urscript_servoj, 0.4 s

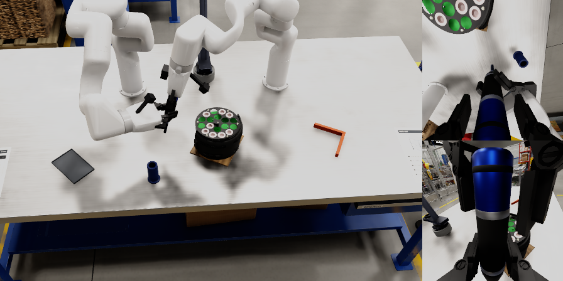R joints -8 23 0 109 60 107 -131, 468 -160 251, -43 89 -16, 90 41 -13, 34. L joints 34 25 15 72 4 76 122, 470 -139 317, -5 -21 -98, 97 -26 1, 62. Camera 1558 -116 1337, -65 7 -75, 8 100 2
servoj([-0.1352, 0.3987, 0.0007, 1.9047, 1.0437, 1.8738, -2.2949]) # right
rq_move(157) # right
servoj([0.6000, 0.4384, 0.2606, 1.2615, 0.0692, 1.3345, 2.1271]) # left
rq_move(77) # left

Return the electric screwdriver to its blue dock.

servoj([-0.1359, 0.3978, 0.0008, 1.9037, 1.0446, 1.8756, -2.2942]) # right
rq_move(255) # right
servoj([0.5998, 0.4415, 0.2598, 1.2316, 0.0686, 1.3617, 2.1277]) # left
rq_move(76) # left
